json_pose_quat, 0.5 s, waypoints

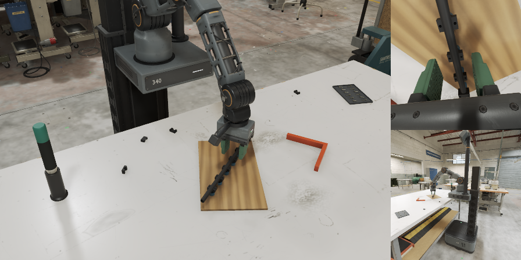R 590 7 62, -1 1 -100, -85 -53 0, 44. Base. Camera 1289 -524 732, -72 41 -57, 50 87 -1
{"arm": {"position": [0.590, 0.007, 0.062], "rotation": [0.001, -0.874, 0.486, 0.004], "gripper": 0.044}, "base": [0.000, 0.000, 0.000]}

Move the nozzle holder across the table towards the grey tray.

{"arm": {"position": [0.618, -0.035, 0.058], "rotation": [0.000, -0.873, 0.487, 0.002]}}
